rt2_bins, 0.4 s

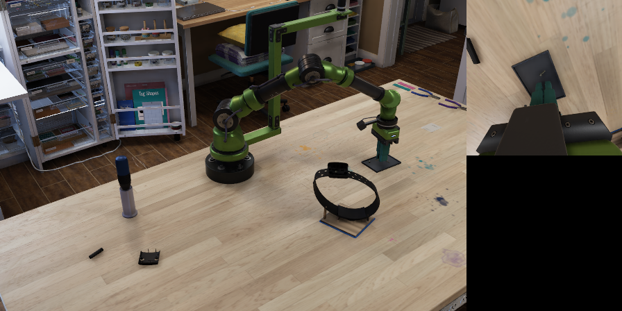R 282 447 791, 0 0 -100, 96 -29 0, 6. Camera 1307 -844 1757, -72 47 -52, 56 83 -3

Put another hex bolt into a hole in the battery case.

0 128 124 132 133 131 130 255
